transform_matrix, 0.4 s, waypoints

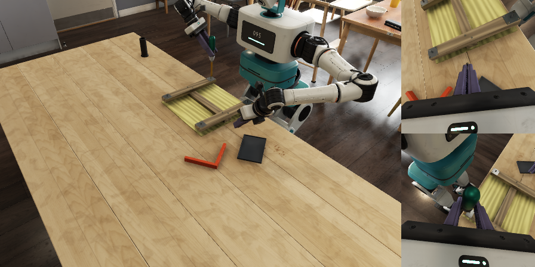R 257 -177 182, -28 57 -77, 90 44 0, 32. L 439 214 61, 3 -60 -80, -97 18 -17, 2. Base. Camera 1138 889 839, -46 -61 -65, -80 60 -1
right matrix: -0.339 0.898 -0.281 0.257 0.696 0.440 0.567 -0.177 0.633 -0.003 -0.774 0.182; gripper: 0.032
left matrix: -0.243 -0.970 0.031 0.439 -0.783 0.177 -0.596 0.214 0.573 -0.169 -0.802 0.061; gripper: 0.002
base: 0.000 0.000 0.000

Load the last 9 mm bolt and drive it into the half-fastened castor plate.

right matrix: -0.342 0.898 -0.276 0.256 0.699 0.439 0.564 -0.175 0.628 0.000 -0.778 0.178; gripper: 0.000
left matrix: -0.066 -0.996 0.057 0.439 -0.392 -0.026 -0.919 0.153 0.917 -0.083 -0.389 0.085; gripper: 0.000
